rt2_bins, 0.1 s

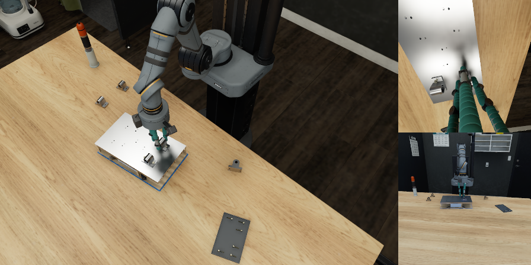R 492 103 92, 1 0 -100, -77 -64 -1, 34. Base. Camera 863 641 1080, -42 -38 -83, -67 74 0

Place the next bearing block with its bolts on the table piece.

0 128 128 127 128 128 128 208 128 128 128
